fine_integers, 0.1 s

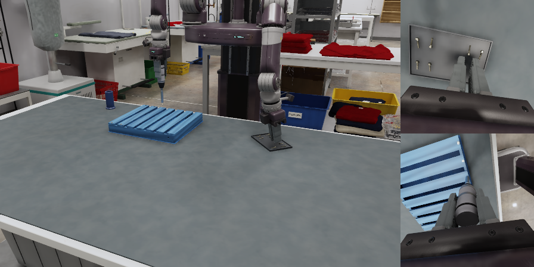R 305 -243 198, -1 -1 -100, -100 9 1, 33. L 444 318 33, -16 16 -97, 72 69 -1, 12. Base. Camera 1628 515 532, -85 -36 -38, -39 92 0
30491,-24326,19795,21116,-23117,14,3305,44422,31787,3297,-11553,-26897,-1206,1189,0,0,0

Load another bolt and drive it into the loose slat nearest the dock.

30500,-24347,19529,21115,-23121,39,0,44510,31767,3268,-11559,-26921,-1233,1189,-2,0,-1
